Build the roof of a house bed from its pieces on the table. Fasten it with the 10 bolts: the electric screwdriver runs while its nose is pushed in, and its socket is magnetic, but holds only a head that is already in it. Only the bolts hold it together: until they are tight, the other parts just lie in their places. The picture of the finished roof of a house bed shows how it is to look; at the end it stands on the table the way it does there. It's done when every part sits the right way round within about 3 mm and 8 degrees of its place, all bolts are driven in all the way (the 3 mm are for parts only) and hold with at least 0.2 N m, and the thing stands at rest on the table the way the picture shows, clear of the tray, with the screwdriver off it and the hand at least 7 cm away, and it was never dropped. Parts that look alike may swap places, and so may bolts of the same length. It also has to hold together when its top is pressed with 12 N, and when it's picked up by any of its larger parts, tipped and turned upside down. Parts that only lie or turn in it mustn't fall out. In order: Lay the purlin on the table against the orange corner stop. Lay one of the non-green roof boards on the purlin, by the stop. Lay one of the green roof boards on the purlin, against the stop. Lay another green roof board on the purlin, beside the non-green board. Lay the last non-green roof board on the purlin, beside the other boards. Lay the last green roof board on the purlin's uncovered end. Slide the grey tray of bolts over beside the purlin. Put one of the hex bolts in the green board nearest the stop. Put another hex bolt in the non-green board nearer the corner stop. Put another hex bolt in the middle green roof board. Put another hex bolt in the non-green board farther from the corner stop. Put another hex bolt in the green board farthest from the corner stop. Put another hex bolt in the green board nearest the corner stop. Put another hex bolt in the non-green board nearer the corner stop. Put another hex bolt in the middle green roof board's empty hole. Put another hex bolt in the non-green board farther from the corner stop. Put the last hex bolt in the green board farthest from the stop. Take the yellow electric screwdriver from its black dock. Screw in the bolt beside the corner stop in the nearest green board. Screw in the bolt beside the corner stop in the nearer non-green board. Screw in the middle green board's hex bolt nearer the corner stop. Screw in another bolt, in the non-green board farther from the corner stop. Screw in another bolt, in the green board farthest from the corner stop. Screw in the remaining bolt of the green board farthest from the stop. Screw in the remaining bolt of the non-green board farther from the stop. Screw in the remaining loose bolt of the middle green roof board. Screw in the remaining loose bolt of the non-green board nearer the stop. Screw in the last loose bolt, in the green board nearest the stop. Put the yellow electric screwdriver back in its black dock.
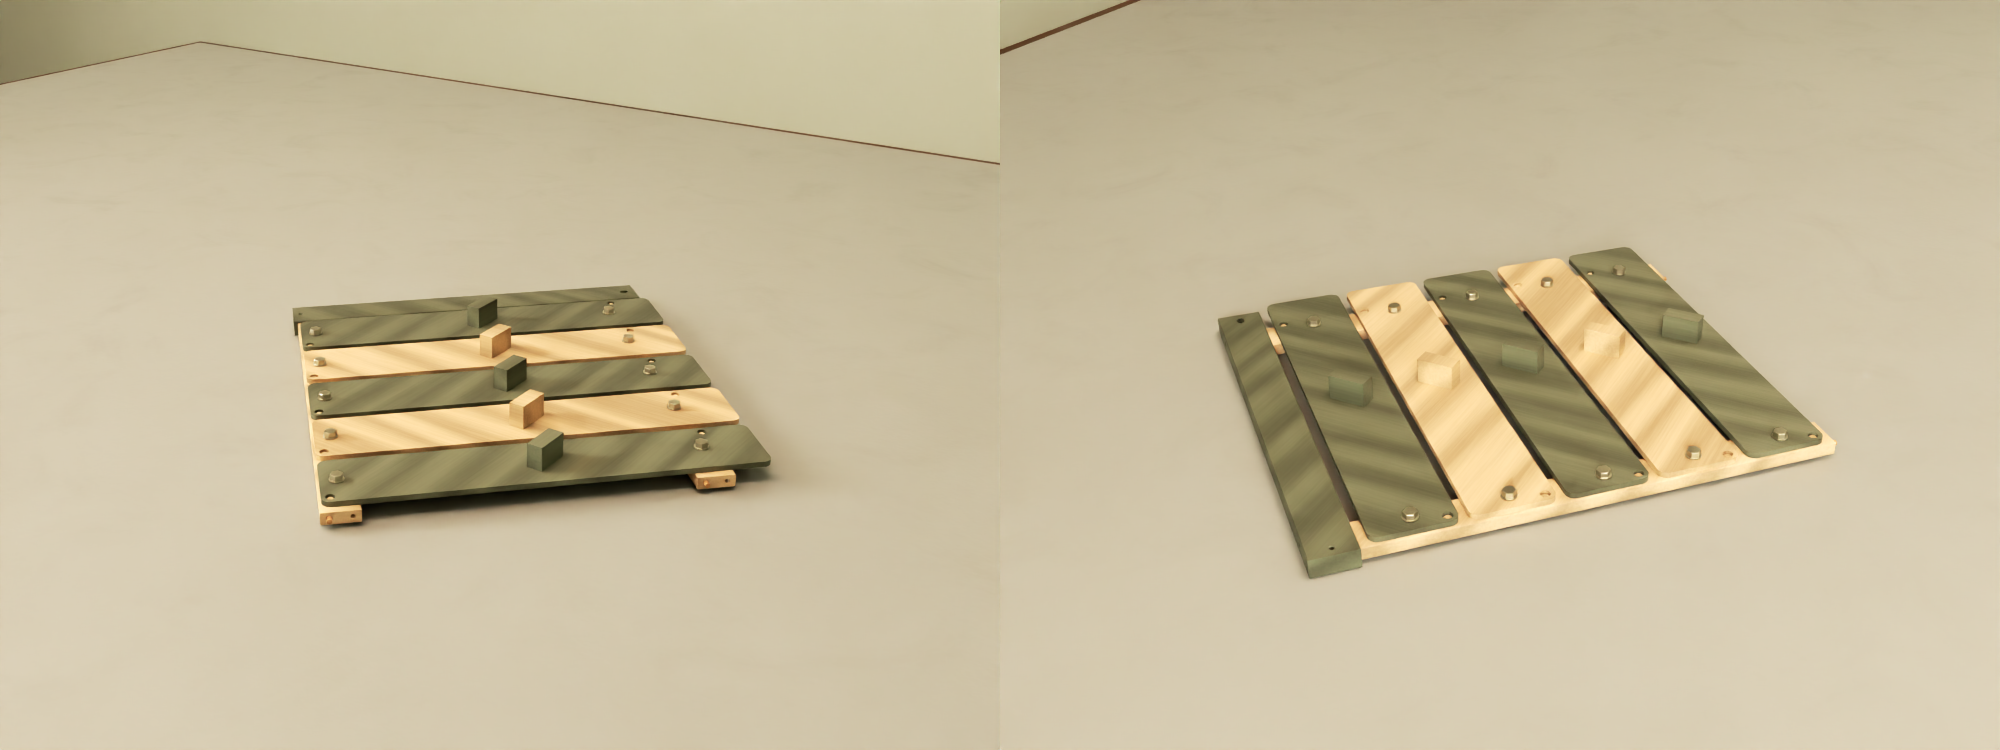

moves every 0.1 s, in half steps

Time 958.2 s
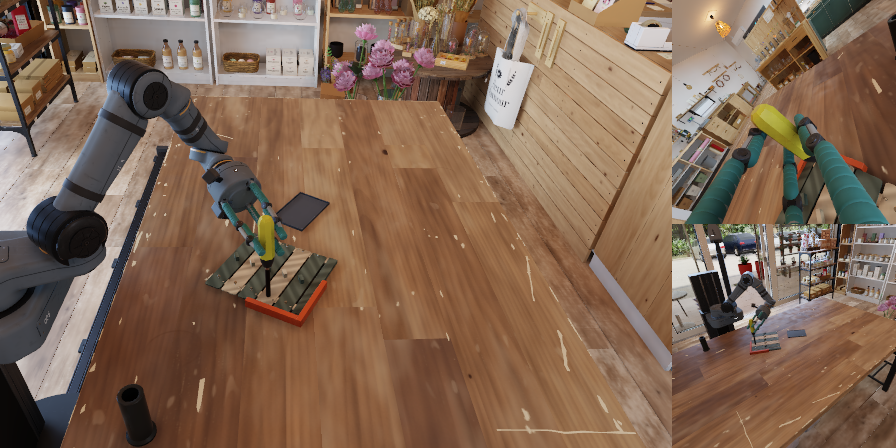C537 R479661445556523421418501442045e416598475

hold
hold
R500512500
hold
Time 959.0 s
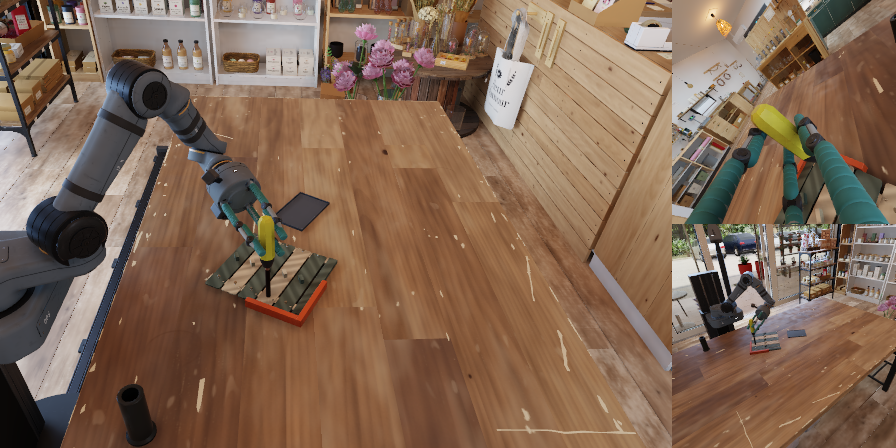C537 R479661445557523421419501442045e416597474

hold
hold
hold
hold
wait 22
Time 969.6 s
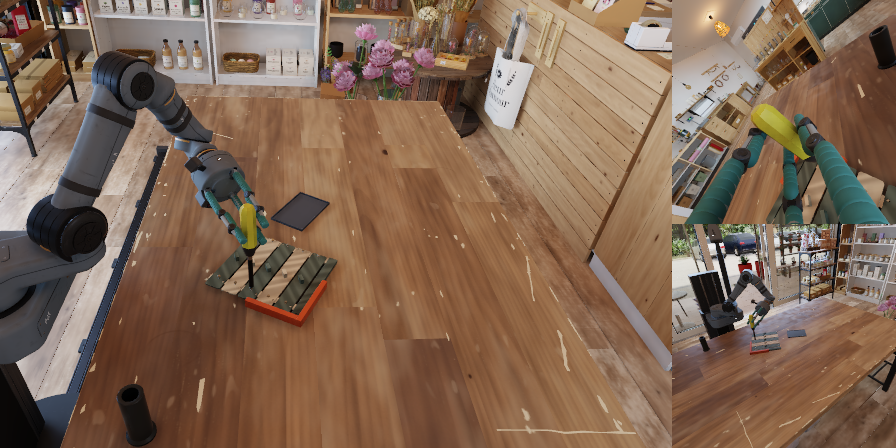C537 R469658449556524421418500443045e409594476

R497500499
hold
hold
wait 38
R500502500
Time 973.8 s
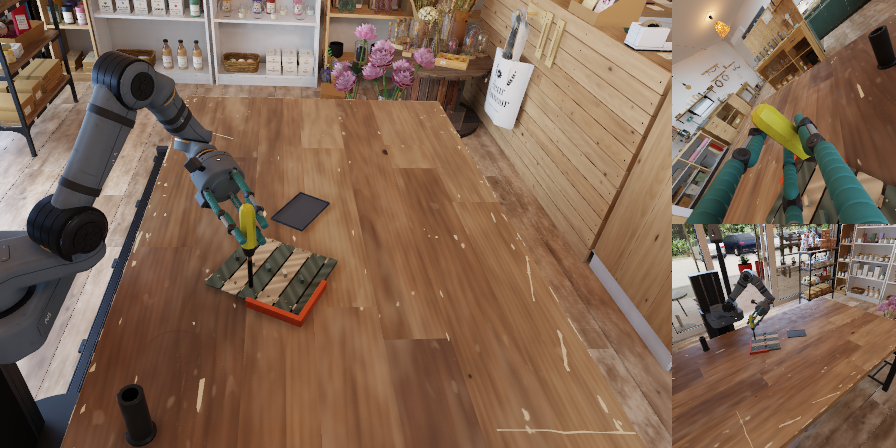C537 R469658449556524420418500443045e409594476

R500504500
R500504500
R500502500
R500504500
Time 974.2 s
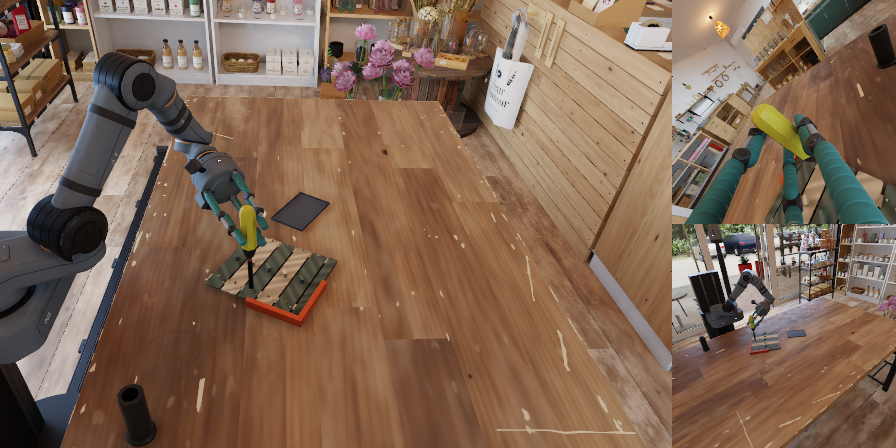C537 R469659449556524420418500443045e409595477

hold
R500506500
hold
R501502502
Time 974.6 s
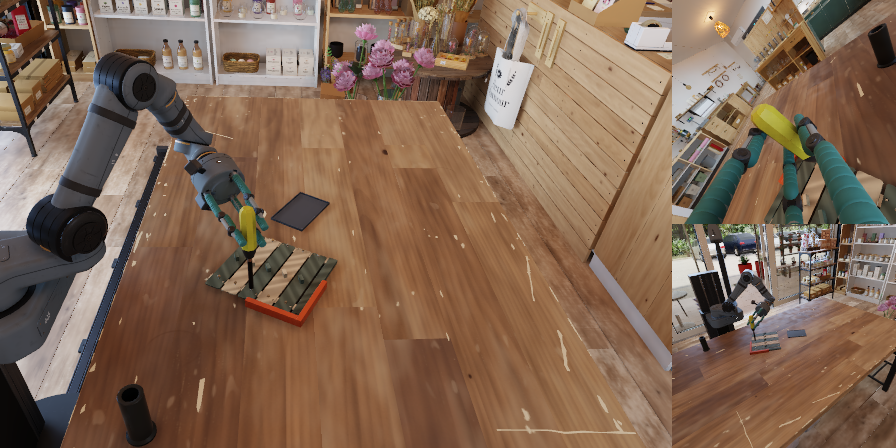C537 R469659449556524420418501443045e410595477

hold
R500504500
R500502500
hold
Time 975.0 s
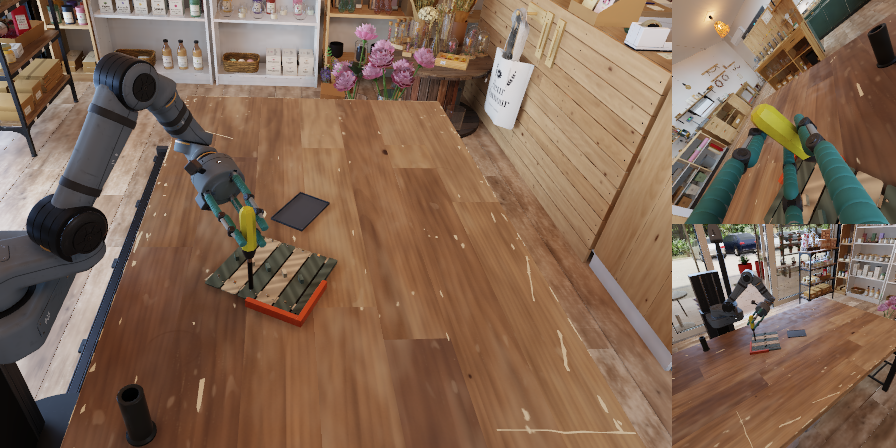C537 R469659449556524420418500443045e410595477

hold
hold
R500502500
Re497498506
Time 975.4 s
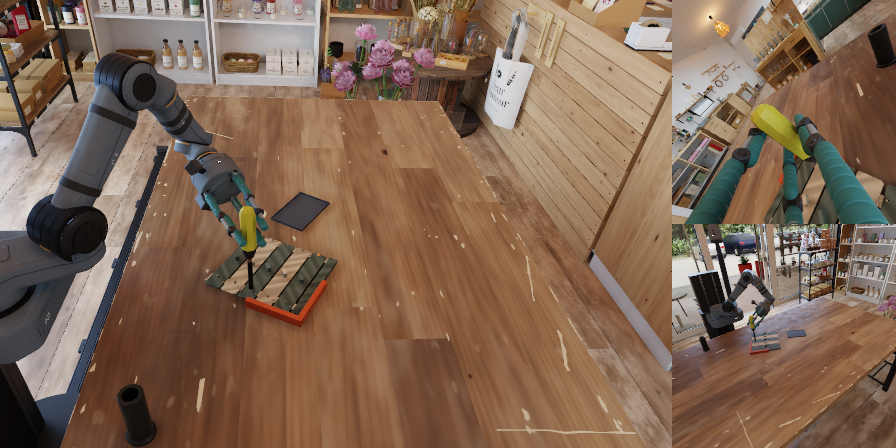C537 R469659449556524420418500443045e410595477

hold
hold
hold
hold
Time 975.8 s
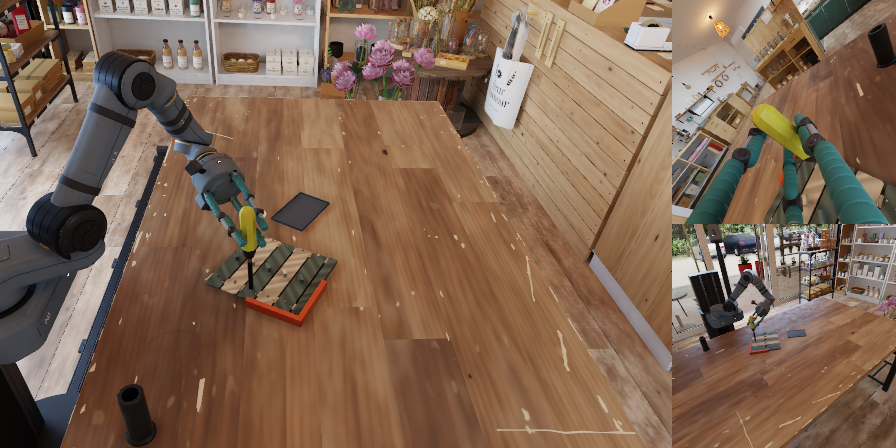C537 R469659449556524420418500443045e409595478

hold
hold
hold
hold
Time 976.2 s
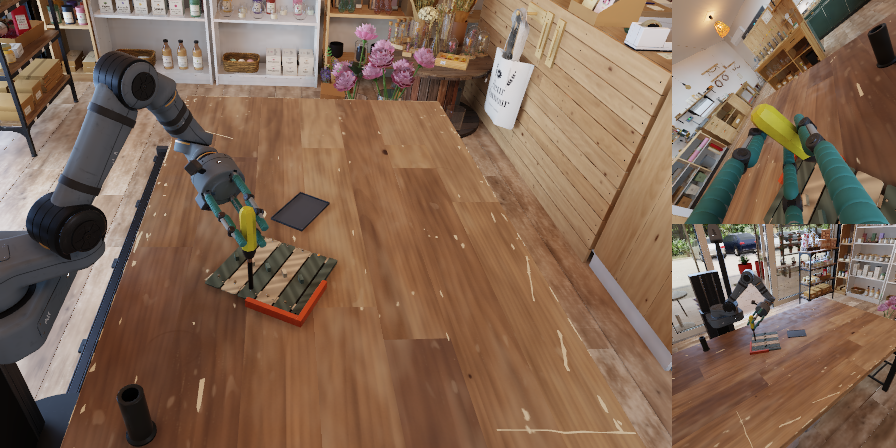C537 R469659449556524420418500443045e409595478

hold
hold
hold
hold
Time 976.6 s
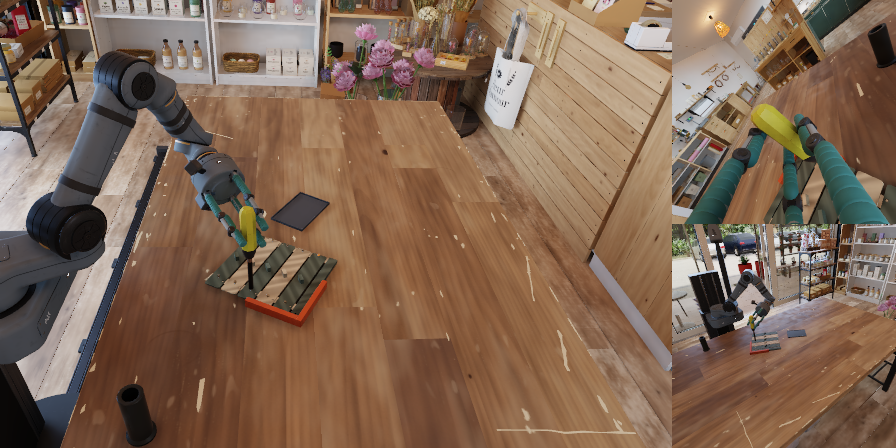C537 R469659449556524420418500443045e409595478

hold
hold
hold
hold
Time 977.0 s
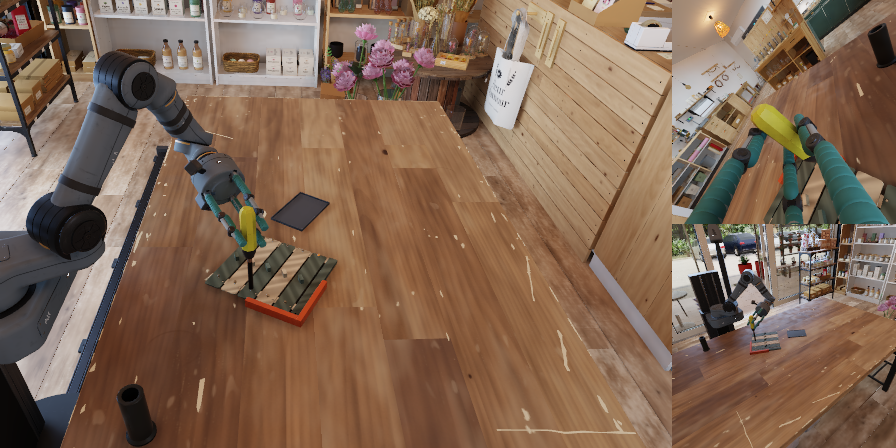C537 R469659449556524420418500443045e409595478

hold
hold
hold
hold
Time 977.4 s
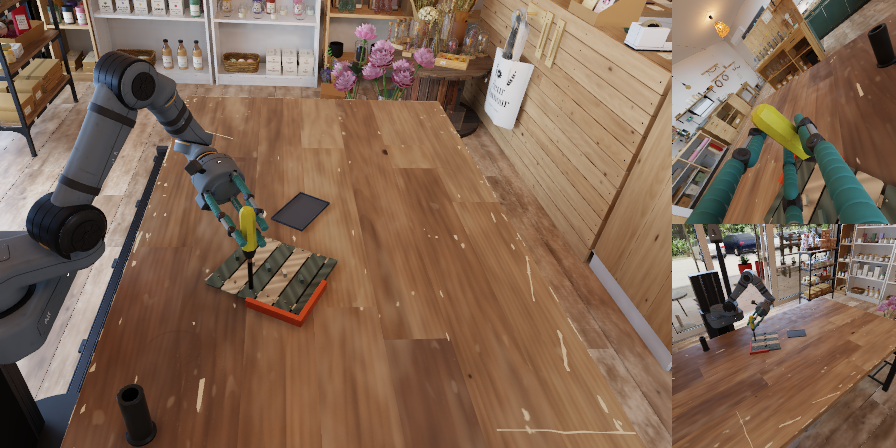C537 R469659449556524420418500443045e409595478

hold
hold
hold
hold
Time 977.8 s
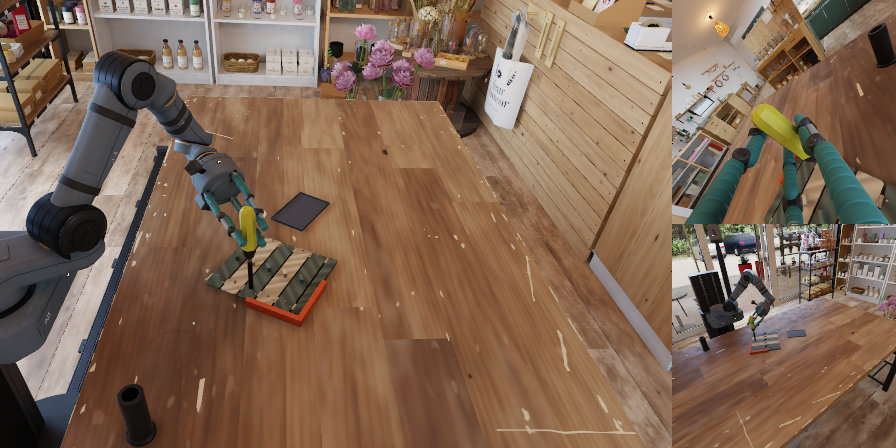C537 R469659449556524420418500443045e409595478

hold
hold
hold
hold
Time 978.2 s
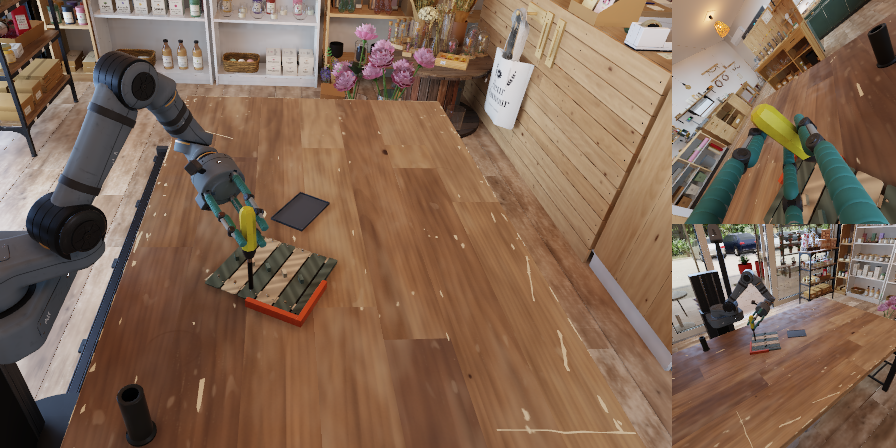C537 R469659449556524420418500443045e409595478

hold
hold
hold
hold
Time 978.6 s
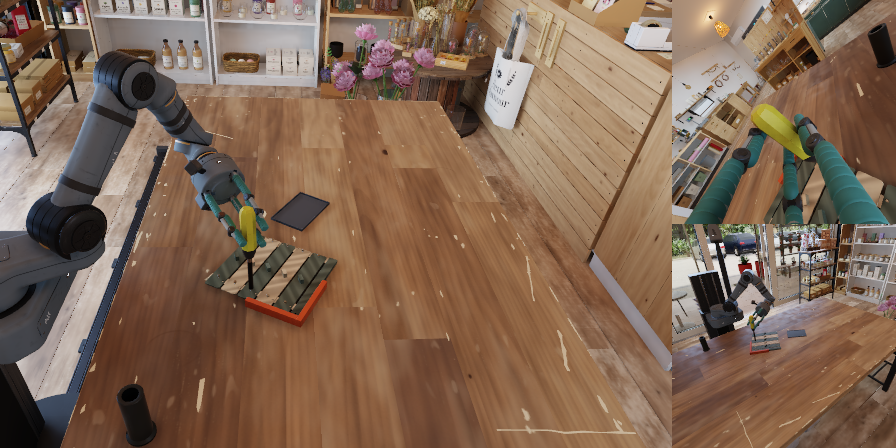C537 R469659449556524420418500443045e409595478

hold
R500504500
R500506500
R500508500
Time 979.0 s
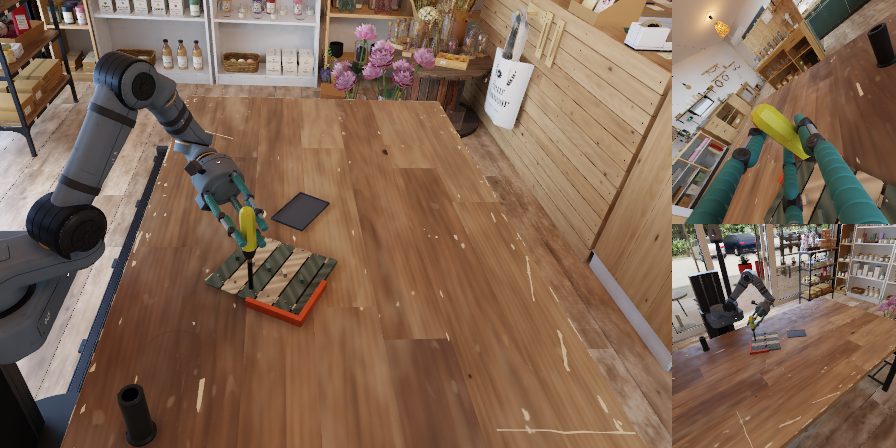C537 R469660449556524420418500443045e409595478

hold
R500506500
R502508499
hold
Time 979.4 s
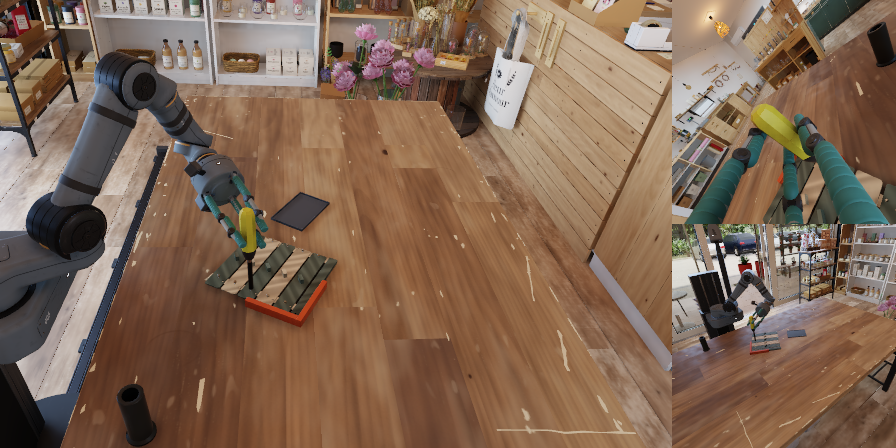C537 R469660449556524421418501443045e410595478

R500508500
R500508500
hold
R503510501
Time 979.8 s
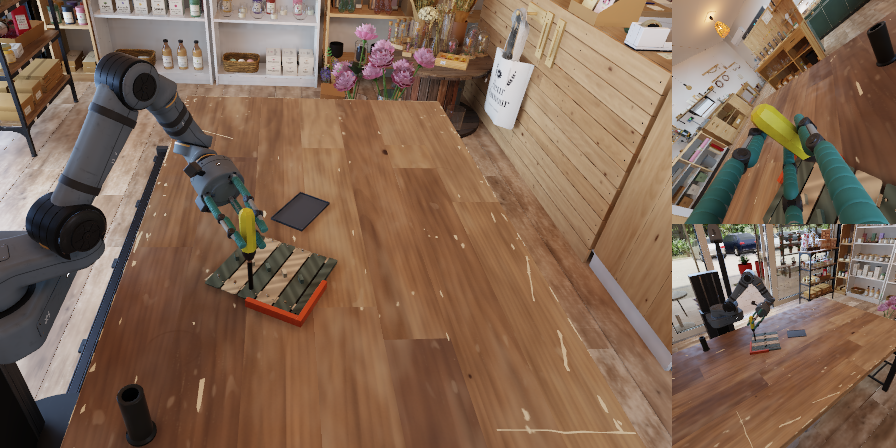C537 R469660449556524421418501443045e410596479

hold
hold
hold
R502510499
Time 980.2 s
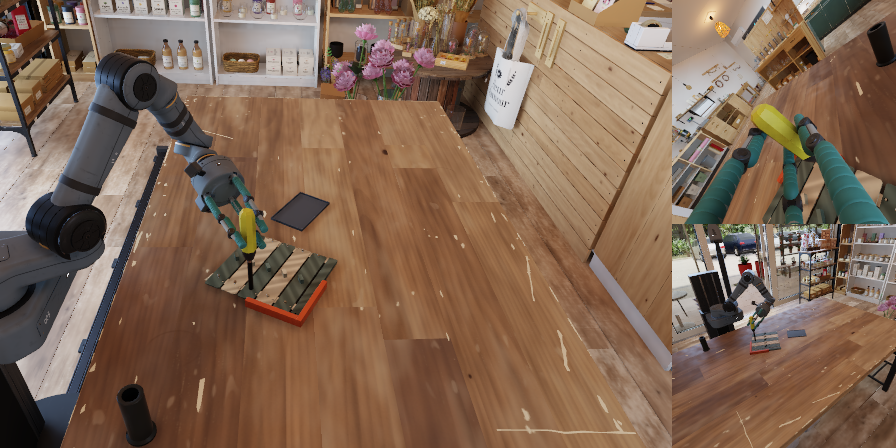C537 R469661449556524420418501443045e410596479

hold
hold
hold
R502510499
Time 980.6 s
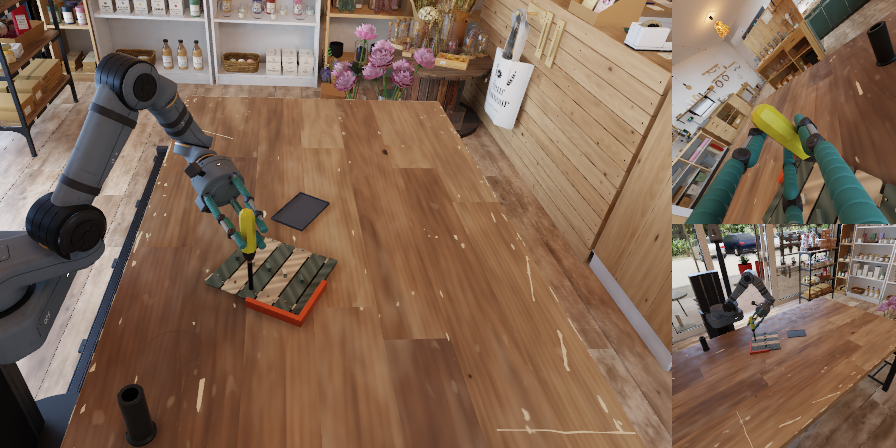C537 R469661449556524420418501443045e410596479

hold
hold
R503510501
hold
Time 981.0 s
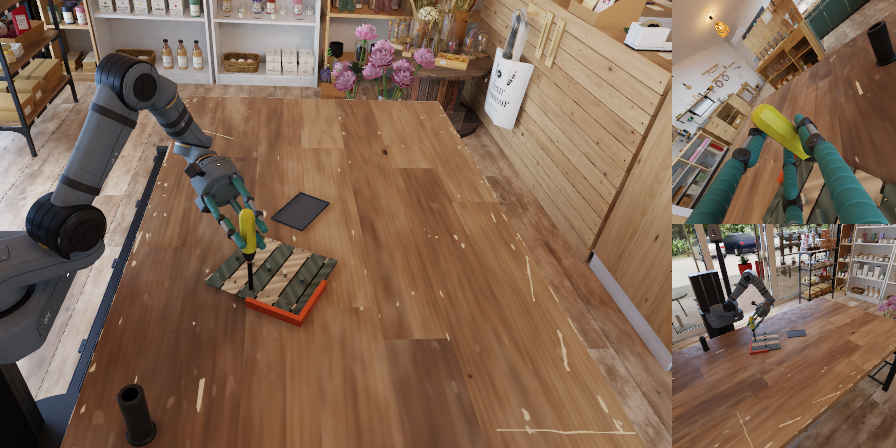C537 R469661449556524420418501443045e410596479

R502510499
R502510499
hold
hold
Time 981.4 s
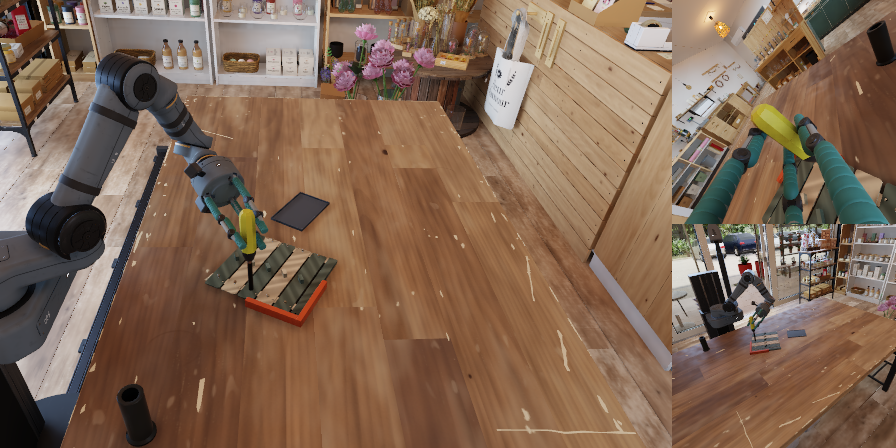C537 R469661449556524421418501443045e410596479

R502512499
hold
R503510501
hold
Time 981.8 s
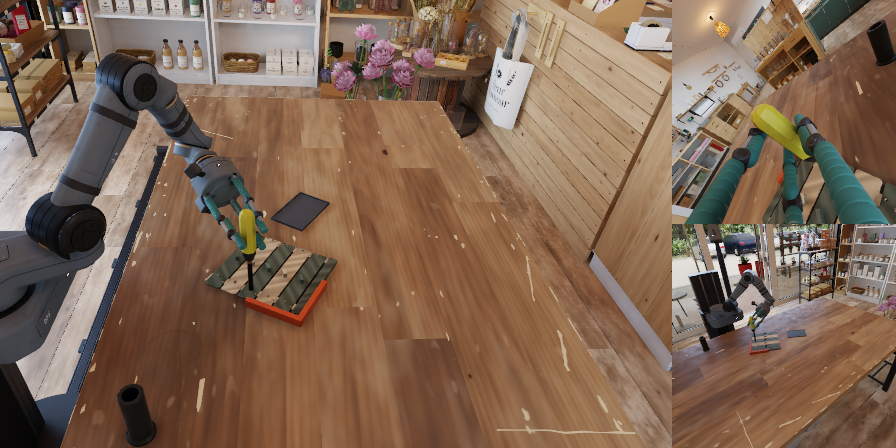C537 R469661449556524420418501443045e410596479

R502510499
hold
hold
R502510499
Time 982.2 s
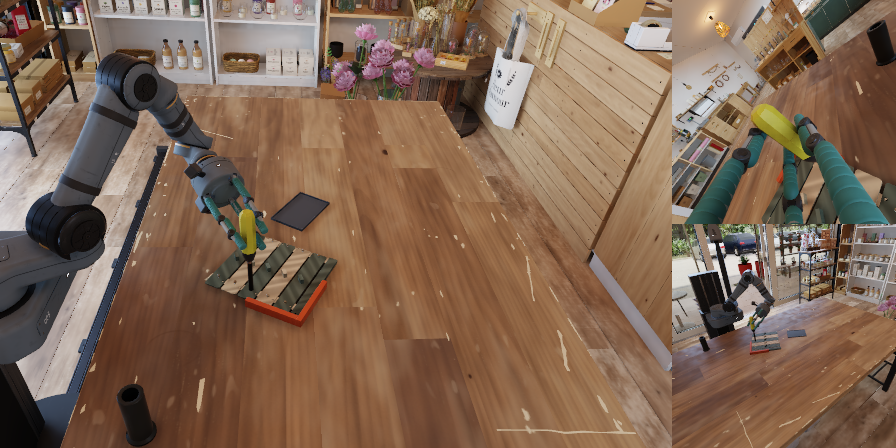C537 R469661449556524421418501443045e410596479

hold
R502512499
hold
hold
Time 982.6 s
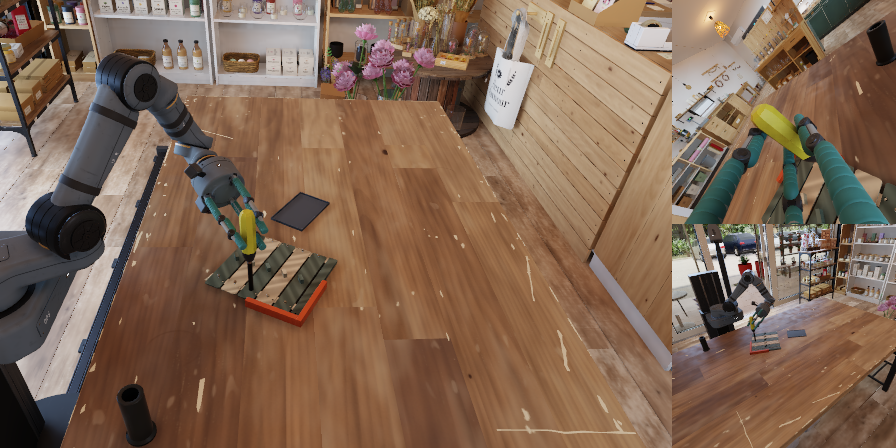C537 R469661449556524420418501443045e410596479

hold
hold
hold
hold
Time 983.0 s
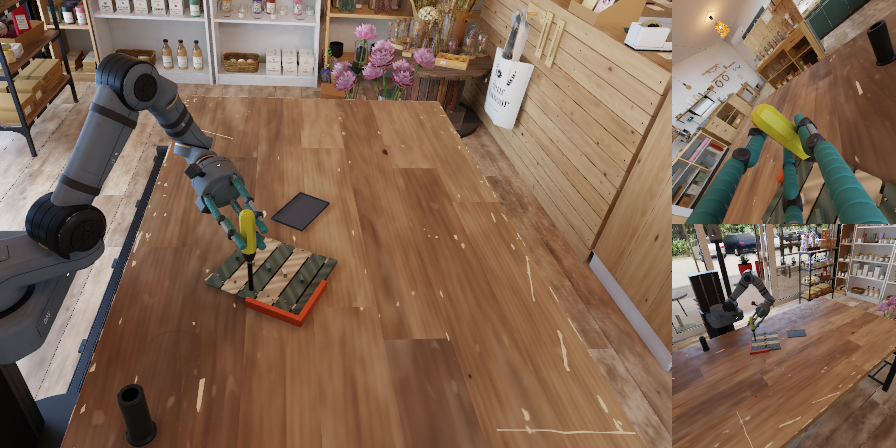C537 R469661449556524421418501443045e410596479

hold
hold
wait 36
R502506499
R504498498
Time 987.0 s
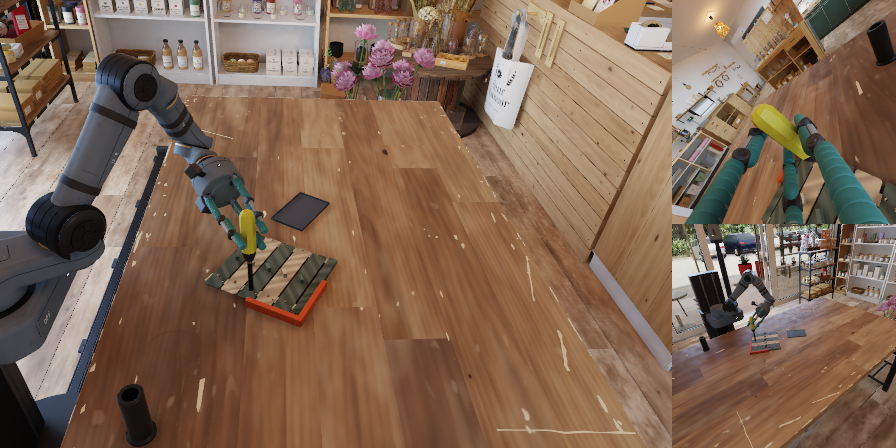C537 R469661449556524421418501443045e410596479

R507496508493500504500
R510500522482500505500
R512504534473500508500
R512506539469498510500
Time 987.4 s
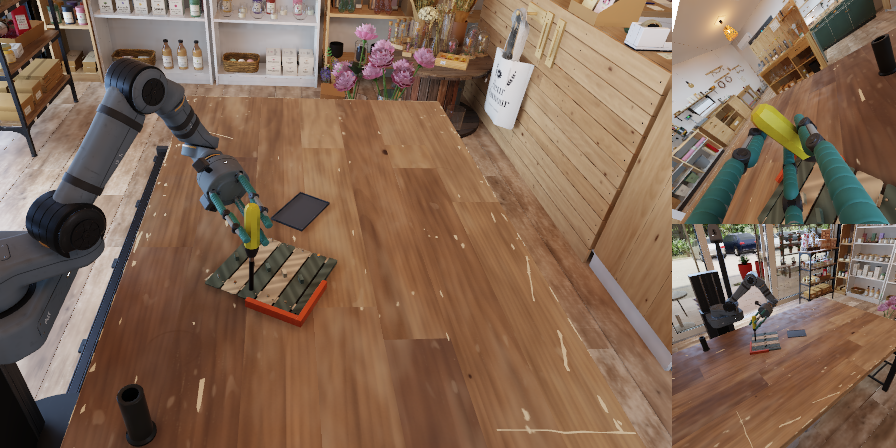C537 R471660454554517417418490444045e412601485

R513510541469498510500
R511514542467498511500
R510512535472498511500
R507508526480498509500
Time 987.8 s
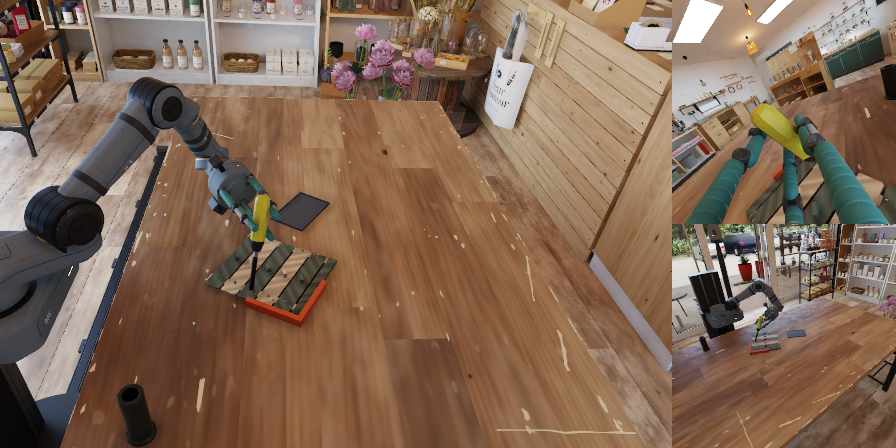C537 R474663463554500416419471449045e415614496

R504500511489498506500
R502490504
R500490500
hold
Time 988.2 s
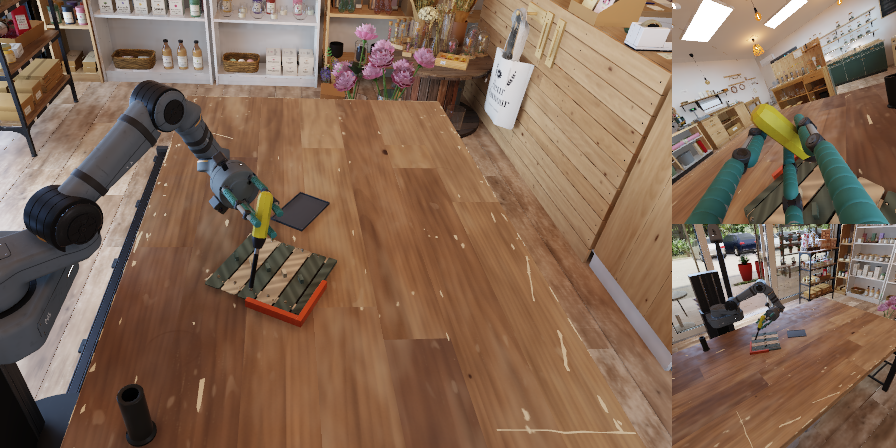C537 R474662464554498416421466449045e415616497

hold
hold
hold
hold
